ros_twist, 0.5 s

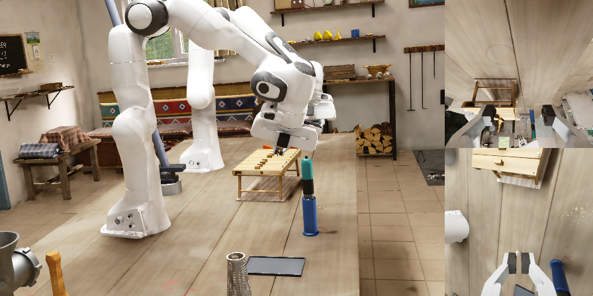R 483 -264 215, -35 26 -90, 93 13 -33, 6. L 531 337 164, -5 -42 -91, 99 -11 0, 60. Camera 720 -1784 579, -26 94 -22, 97 24 -9

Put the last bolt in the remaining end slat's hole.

right_twist: {linear: {x: 0.004, y: 0.124, z: -0.056}, angular: {x: 0.37, y: -0.06, z: 1.22}}
right_gripper: {position: 0.000}
left_twist: {linear: {x: 0.000, y: 0.000, z: 0.000}, angular: {x: 0.00, y: 0.00, z: 0.00}}
left_gripper: {position: 0.060}
